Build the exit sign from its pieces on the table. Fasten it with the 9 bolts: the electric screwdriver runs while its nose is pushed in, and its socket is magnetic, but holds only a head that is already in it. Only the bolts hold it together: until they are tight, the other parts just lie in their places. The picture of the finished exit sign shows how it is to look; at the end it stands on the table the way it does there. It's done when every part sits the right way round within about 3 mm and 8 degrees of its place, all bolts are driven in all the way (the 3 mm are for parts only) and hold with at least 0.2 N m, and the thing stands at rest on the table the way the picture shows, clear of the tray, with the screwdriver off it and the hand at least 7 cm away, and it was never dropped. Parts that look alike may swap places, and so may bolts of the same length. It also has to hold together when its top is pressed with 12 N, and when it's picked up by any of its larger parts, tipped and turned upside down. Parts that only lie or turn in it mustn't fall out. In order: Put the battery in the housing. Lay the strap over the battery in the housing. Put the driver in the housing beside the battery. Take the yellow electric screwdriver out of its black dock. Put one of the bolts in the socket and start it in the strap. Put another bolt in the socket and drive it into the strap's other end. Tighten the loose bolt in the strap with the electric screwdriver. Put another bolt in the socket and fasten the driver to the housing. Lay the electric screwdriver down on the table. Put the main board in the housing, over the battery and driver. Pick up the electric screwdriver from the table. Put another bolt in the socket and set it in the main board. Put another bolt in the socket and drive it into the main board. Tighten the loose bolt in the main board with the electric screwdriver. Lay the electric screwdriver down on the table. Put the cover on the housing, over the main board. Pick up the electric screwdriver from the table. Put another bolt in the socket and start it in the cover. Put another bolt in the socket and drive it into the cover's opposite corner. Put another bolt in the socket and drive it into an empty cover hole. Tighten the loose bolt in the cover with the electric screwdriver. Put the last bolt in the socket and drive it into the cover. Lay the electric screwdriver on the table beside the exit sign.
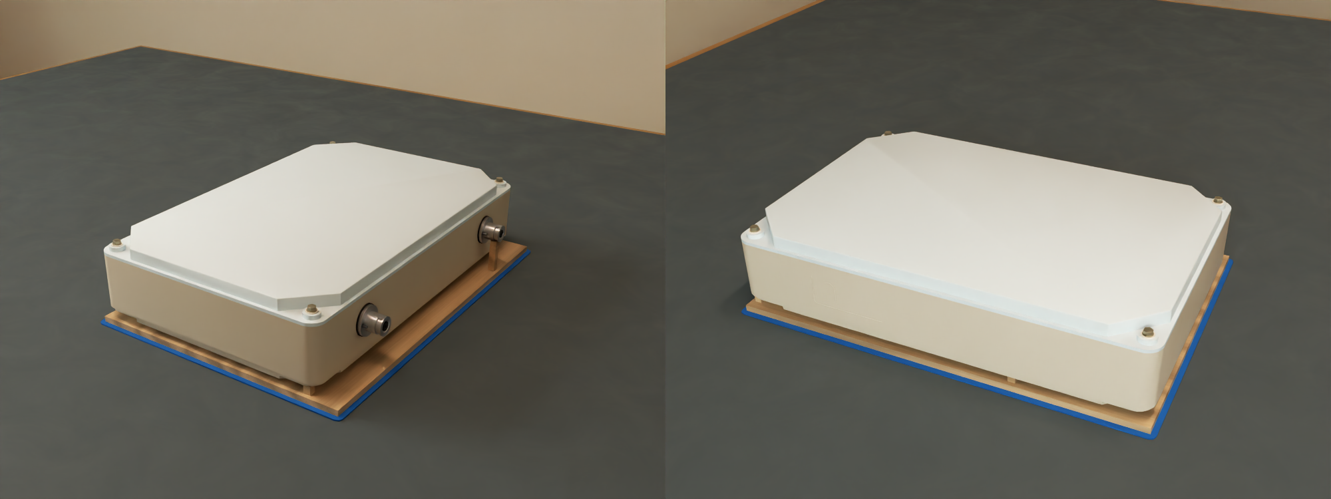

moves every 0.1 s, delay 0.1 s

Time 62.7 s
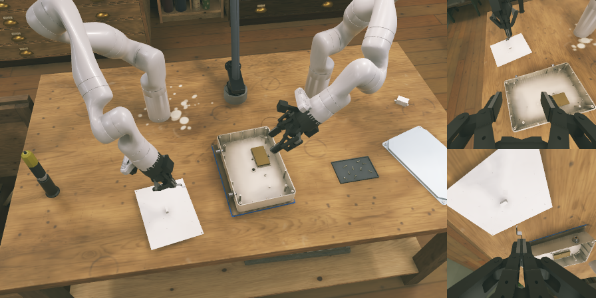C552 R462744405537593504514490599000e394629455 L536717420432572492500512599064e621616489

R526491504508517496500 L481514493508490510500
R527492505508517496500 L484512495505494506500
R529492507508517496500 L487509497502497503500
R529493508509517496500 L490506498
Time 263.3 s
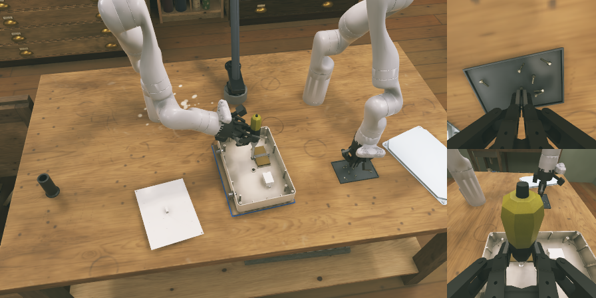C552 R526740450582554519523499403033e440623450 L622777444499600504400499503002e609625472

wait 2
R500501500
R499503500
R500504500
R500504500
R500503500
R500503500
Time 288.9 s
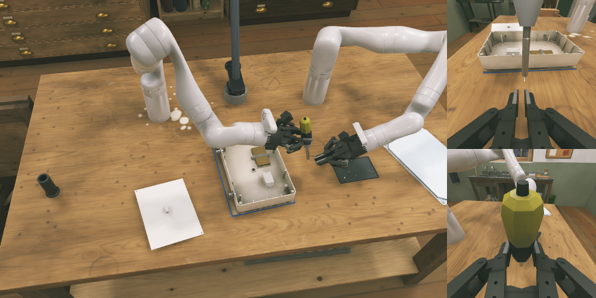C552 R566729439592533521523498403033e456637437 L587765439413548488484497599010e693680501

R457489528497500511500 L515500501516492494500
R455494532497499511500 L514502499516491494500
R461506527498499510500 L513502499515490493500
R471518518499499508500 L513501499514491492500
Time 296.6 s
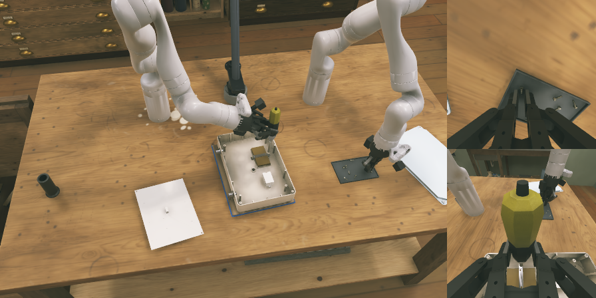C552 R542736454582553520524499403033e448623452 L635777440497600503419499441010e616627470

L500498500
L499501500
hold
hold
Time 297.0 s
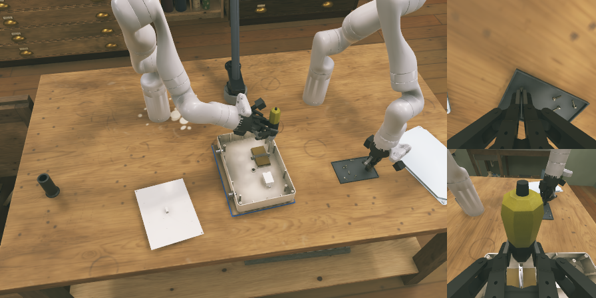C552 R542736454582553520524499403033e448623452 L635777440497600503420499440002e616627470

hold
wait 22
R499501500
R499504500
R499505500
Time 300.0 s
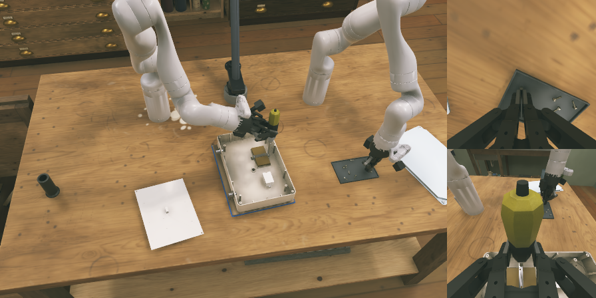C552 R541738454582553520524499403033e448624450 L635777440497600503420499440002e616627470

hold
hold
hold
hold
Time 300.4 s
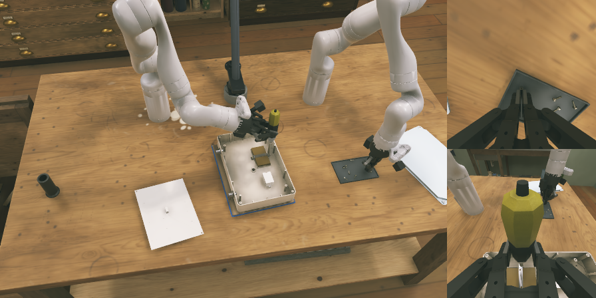C552 R541739453583553520524499403033e449624450 L635777440497600503420499440002e616627470

hold
hold
hold
R499501500
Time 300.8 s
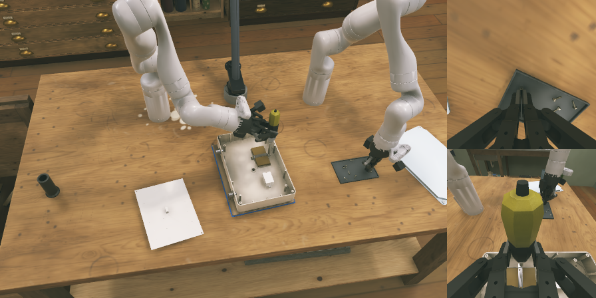C552 R542739453583553520524498403033e449624449 L635777440497600503420499440002e616627470

R499498501
R498498501
R498501501
R499502500
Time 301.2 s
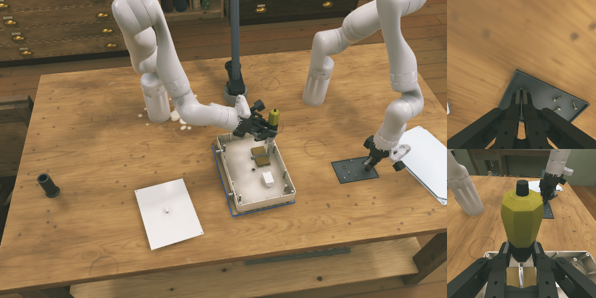C552 R541738454582553520524499403033e448624450 L635777440497600503420499440002e616627470

R499503500
R499504500
hold
hold
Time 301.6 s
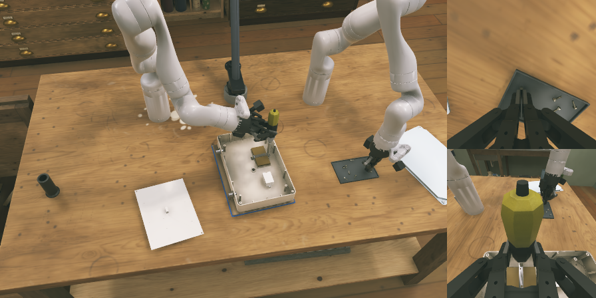C552 R541739454583553520524499403033e448624450 L635777440497600503420499440002e616627470

R500502500
hold
hold
hold
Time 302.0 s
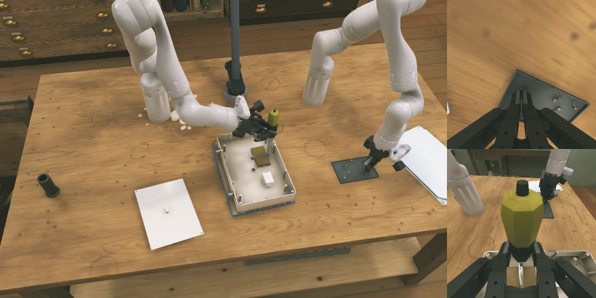C552 R541739453583553520524499403033e448624450 L635777440497600503420499440002e616627470

hold
R500501500
R501498501
hold
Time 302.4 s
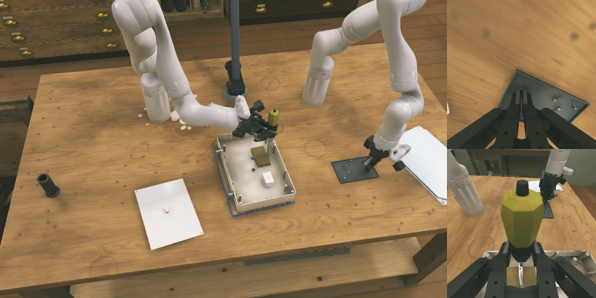C552 R541738453583553520524499403033e448624450 L635777440497600503420499440002e616627470

R501501501
R501502501
R500503501
R500503500
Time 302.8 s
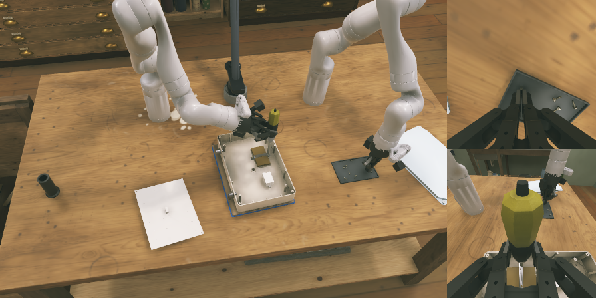C552 R541738454582553520524499403033e449624450 L635777440497600503420499440002e616627470

hold
hold
hold
hold
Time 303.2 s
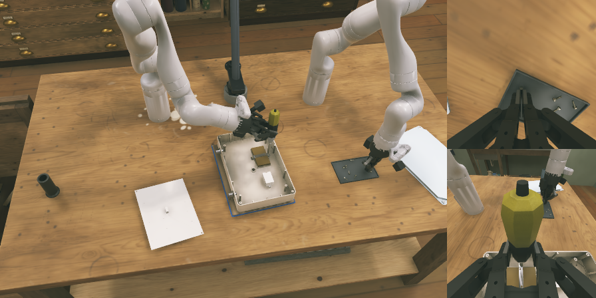C552 R541739454582553520524499403033e449624450 L635777440497600503420499440002e616627470

hold
hold
hold
R499500500
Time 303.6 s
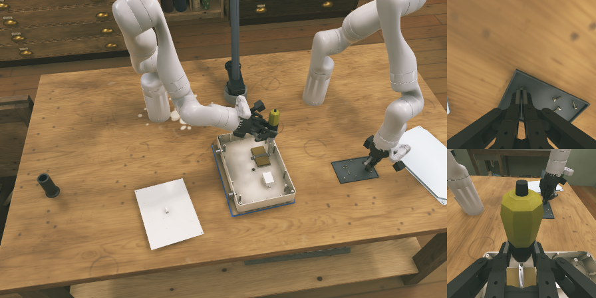C552 R541739454583553520524499403033e449624450 L635777440497600503420499440002e616627470

R498498500
hold
R499502500
R500503500
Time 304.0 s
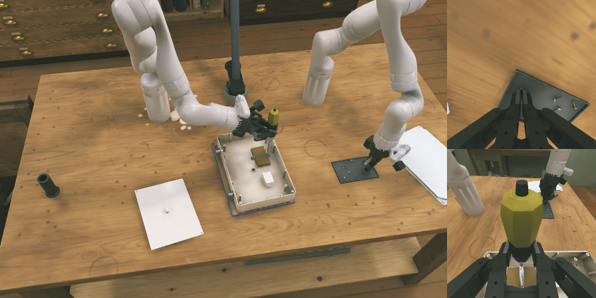C552 R541738454583553520524499403033e448624450 L635777440497600503420499440002e616627470

hold
hold
R500502501
hold
hold
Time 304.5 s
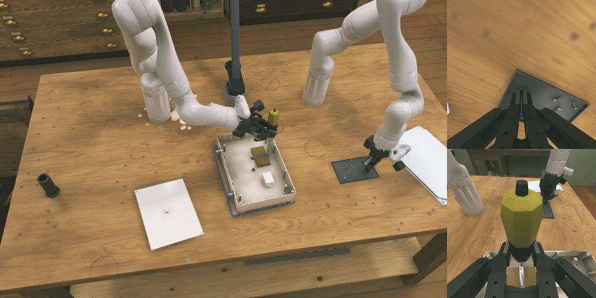C552 R541739454583553520524499403033e448624450 L635777440497600503420499440002e616627470

R500502500
hold
hold
hold
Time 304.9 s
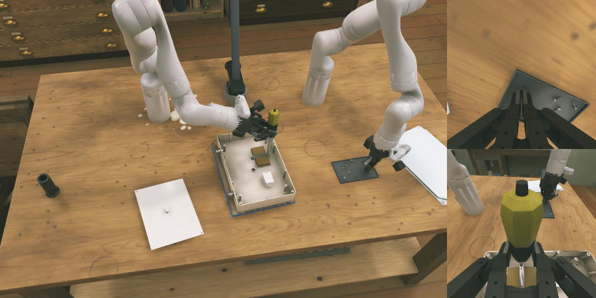C552 R541739454582553520524499403033e448624450 L635777440497600503420499440002e616627470

R500499500
R501497500
hold
R501501501
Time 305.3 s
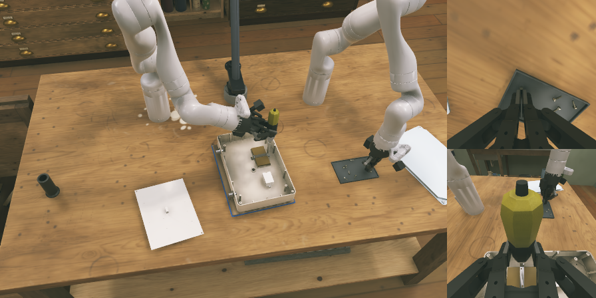C552 R541738454582553520524499403033e448624450 L635777440497600503420499440002e616627470

R500502501
R500503501
hold
hold
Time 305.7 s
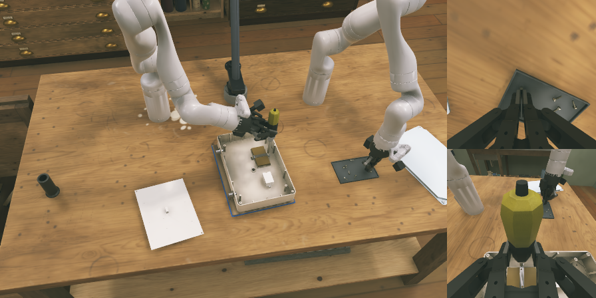C552 R541738454583553519524498403033e449624450 L635777440497600503420499440002e616627470

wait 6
R500500501
R500498501
R500499501
R500502500
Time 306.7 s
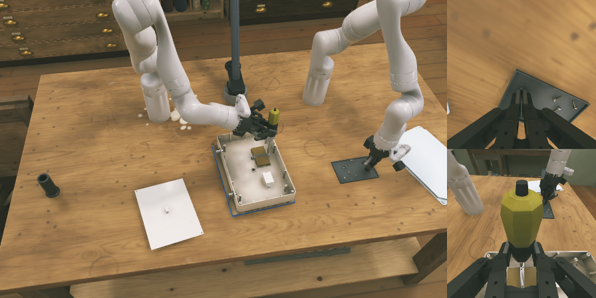C552 R541738454582553520524499403033e449624451 L635777440497600503420499440002e616627470

hold
R500503500
hold
hold
hold
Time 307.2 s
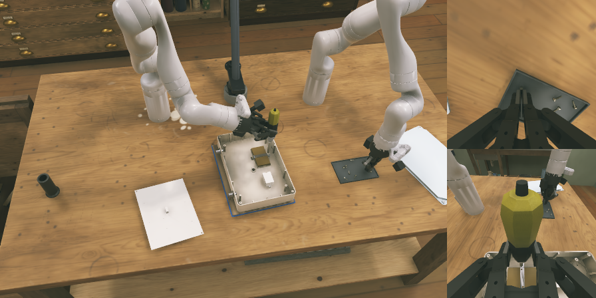C552 R541738454582553520524499403033e449624450 L635777440497600503420499440002e616627470

hold
hold
hold
hold
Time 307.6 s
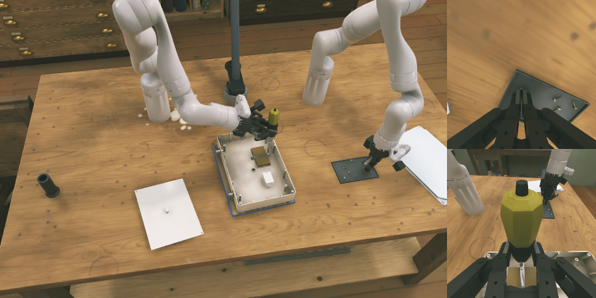C552 R541738454582553520524499403033e449624450 L635777440497600503420499440002e616627470

hold
R499499499
R499497499
R499500499
R500502499
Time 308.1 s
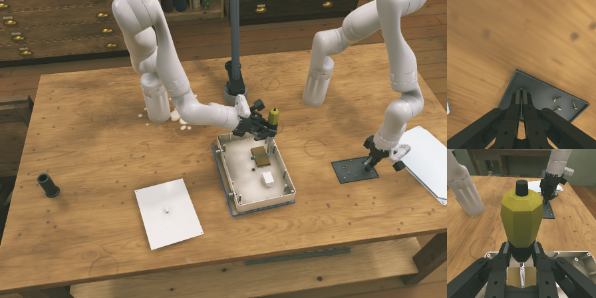C552 R541738454582553520524499403033e448624450 L635777440497600503420499440002e616627470

hold
R499503499
hold
hold
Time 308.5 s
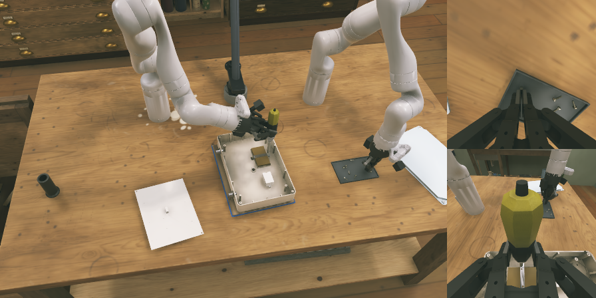C552 R541738454582553520524499403033e448624450 L635777440497600503420499440002e616627470

R500502499
hold
hold
hold
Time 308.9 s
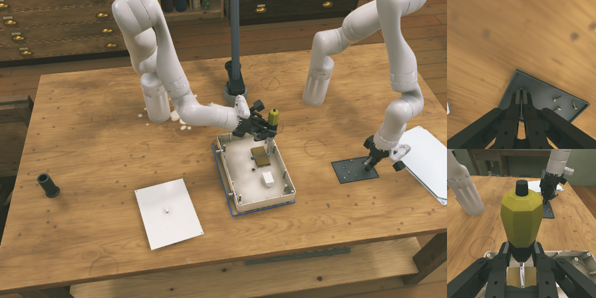C552 R541739454582553520524499403033e448624450 L635777440497600503420499440002e616627470

hold
hold
hold
hold
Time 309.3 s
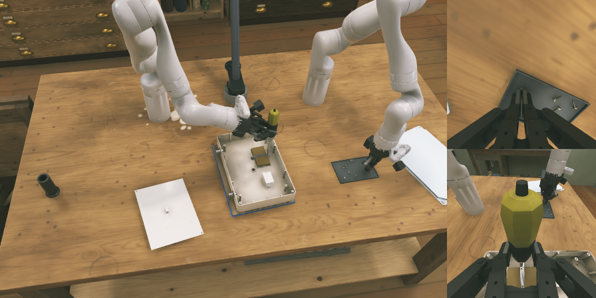C552 R541738454583553520524499403033e448624450 L635777440497600503420499440002e616627470

hold
hold
hold
hold
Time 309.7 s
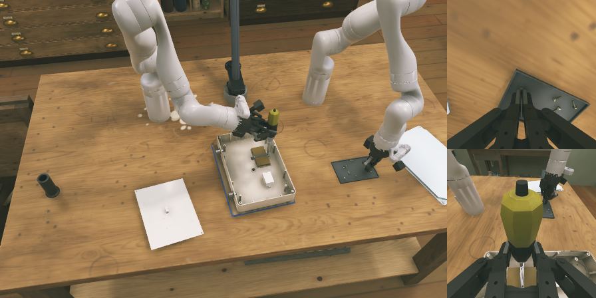C552 R541739454582553520524499403033e448624450 L635777440497600503420499440002e616627470

hold
hold
hold
hold
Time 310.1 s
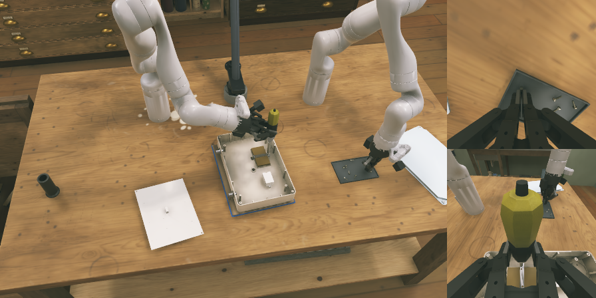C552 R541739454583553520524499403033e448624450 L635777440497600503420499440002e616627470

hold
hold
hold
hold
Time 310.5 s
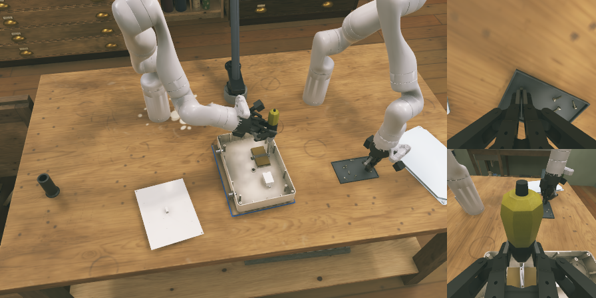C552 R541738454583553520524499403033e448624450 L635777440497600503420499440002e616627470

hold
hold
hold
hold
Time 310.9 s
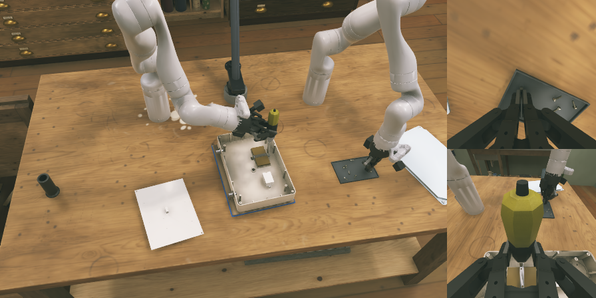C552 R541739454582553520524499403033e448624450 L635777440497600503420499440002e616627470

hold
hold
hold
hold
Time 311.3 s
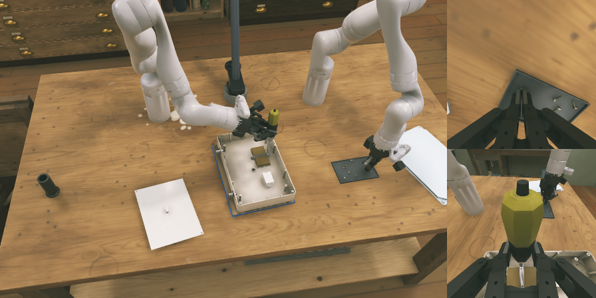C552 R541739454582553520524499403033e448624450 L635777440497600503420499440002e616627470

hold
hold
hold
hold
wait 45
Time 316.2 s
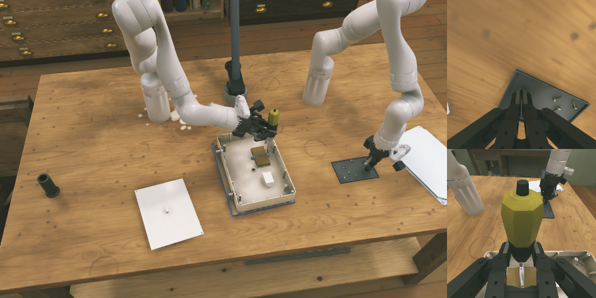C552 R541739454582553520524499403033e448624450 L635777440497600503420499440002e616627470

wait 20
R500500499
R500498499
R500498498
R502499498
R502499498
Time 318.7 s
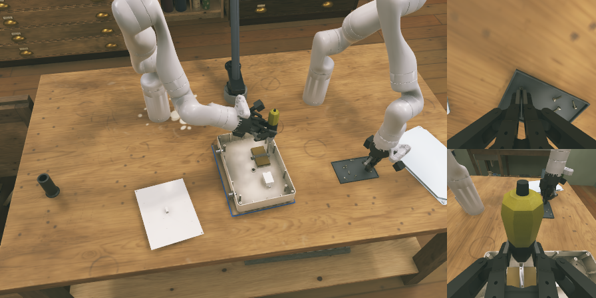C552 R541738453582553520524499403033e448624450 L635777440497600503420499440002e616627470

hold
hold
hold
hold
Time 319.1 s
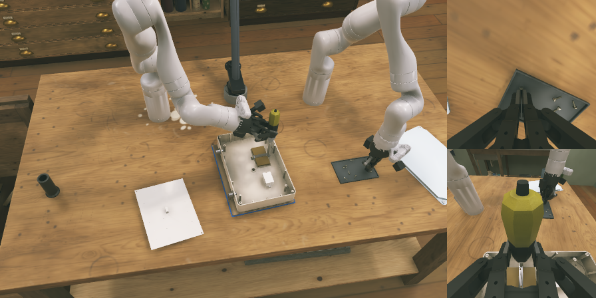C552 R541738453582553520524499403033e448624450 L635777440497600503420499440002e616627470

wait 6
R501499501
R501500501
R501500502
R500501501
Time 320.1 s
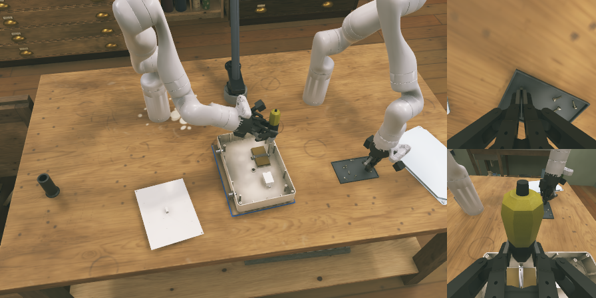C552 R542738453582553520524499403033e449624450 L635777440497600503420499440002e616627470

hold
R499501500
hold
R500500500
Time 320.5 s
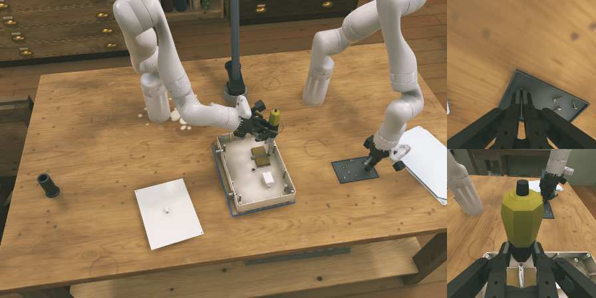C552 R542739454582553520524499403033e449624450 L635777440497600503420499440002e616627470

hold
hold
hold
hold
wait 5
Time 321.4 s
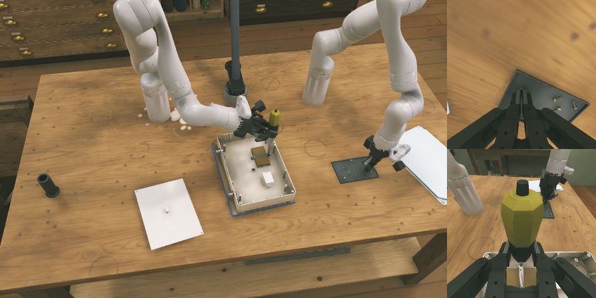C552 R542739454582553520524499403033e449624450 L635777440497600503420499440002e616627470

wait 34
R499501500
R499503500
R499505499
hold
hold
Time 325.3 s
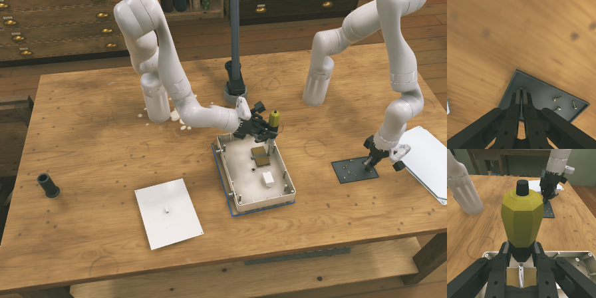C552 R542740454583553520524499403033e449625448 L635777440497600503420499440002e616627470

hold
hold
hold
R500501500
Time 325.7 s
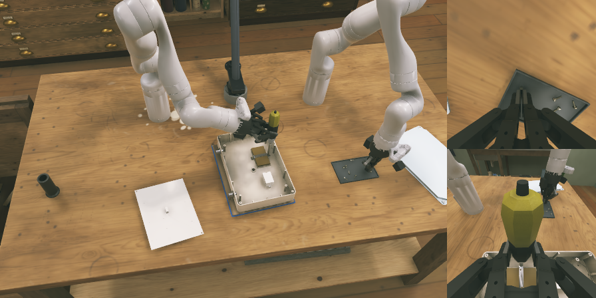C552 R542740454583553520524499403033e449626448 L635777440497600503420499440002e616627470

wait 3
R500502500
R499503500
R499504500
hold
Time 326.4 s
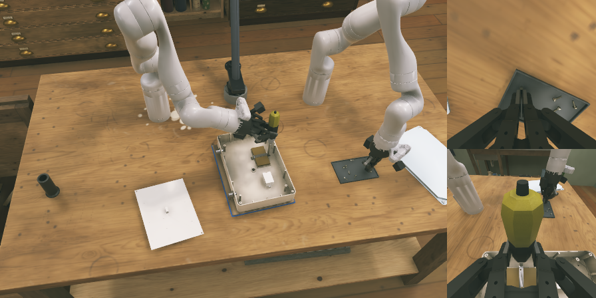C552 R541741454583553520524499403033e450626448 L635777440497600503420499440002e616627470

hold
hold
hold
hold
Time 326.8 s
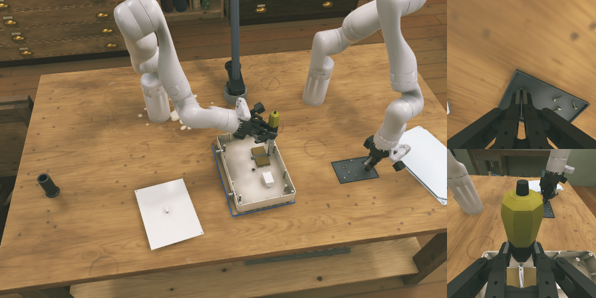C552 R541741454583552520524499403033e450626447 L635777440497600503420499440002e616627470

hold
hold
R499503500
hold
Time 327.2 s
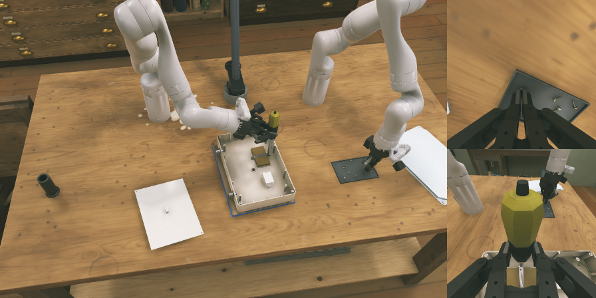C552 R541741454583552520524499403033e450626447 L635777440497600503420499440002e616627470

hold
hold
R500503500
hold
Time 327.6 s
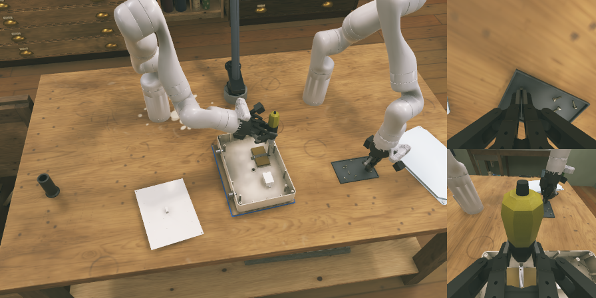C552 R541741454583552520524499403033e450626447 L635777440497600503420499440002e616627470

R499503500
R499503500
hold
R500504500
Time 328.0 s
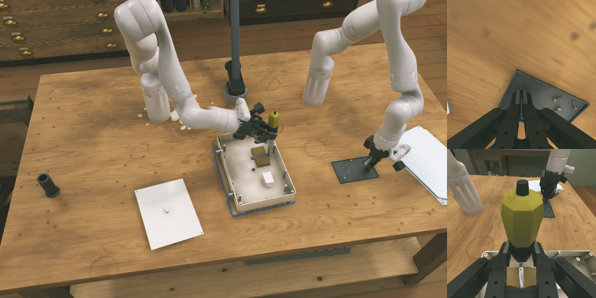C552 R541741454583552520524499403033e450627447 L635777440497600503420499440002e616627470

hold
R499503500
R499503500
hold
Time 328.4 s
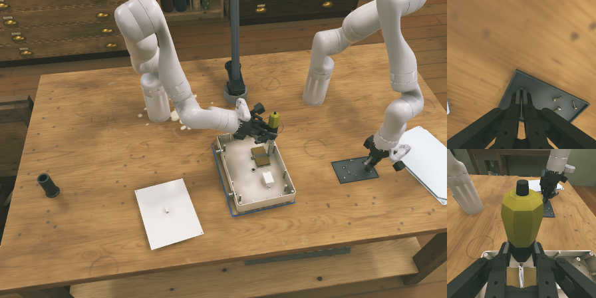C552 R541741454583552520524499403033e450627447 L635777440497600503420499440002e616627470

hold
hold
R499504500
hold
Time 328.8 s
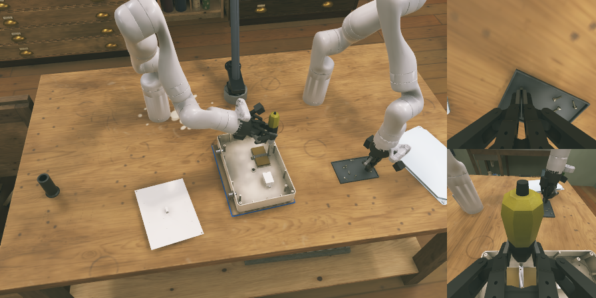C552 R541742454583552520524499403033e450627447 L635777440497600503420499440002e616627470

L500500500500501501500
L499493500500502502500
L496485500499504503500
L492484498498509505500
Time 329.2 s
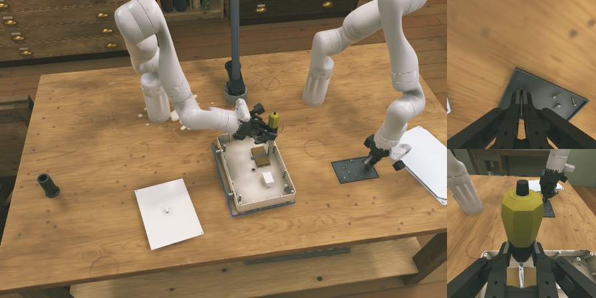C552 R541742454583552520524499403033e450627446 L634775441495600503418497442002e617627471

L488490499498514507500
L486496500497516509500
L486498501496517509500
R500504500 L485499502495517510500
